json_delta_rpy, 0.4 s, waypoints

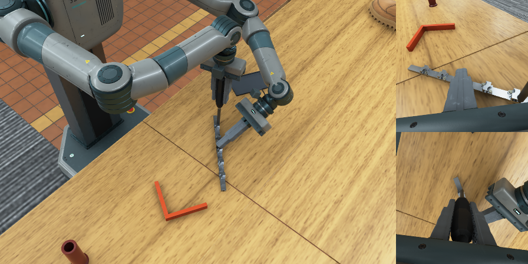R 590 100 155, 0 0 -100, 97 25 0, 28. L 662 23 38, -29 -80 -53, -94 34 0, 0. Base. Camera 1058 -569 1020, -39 47 -79, 76 65 0

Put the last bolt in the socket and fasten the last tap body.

{"right": {"position": {"x": 0.2, "y": 0.3, "z": -5.1}, "rotation": {"roll": -0.2, "pitch": -0.2, "yaw": 0.0}, "grip": 0.15}, "left": {"position": {"x": -0.6, "y": -0.1, "z": -5.9}, "rotation": {"roll": 0.0, "pitch": 0.1, "yaw": 0.0}}, "base": {"forward": 0.1, "left": 0.0, "turn_left": 0.0}}
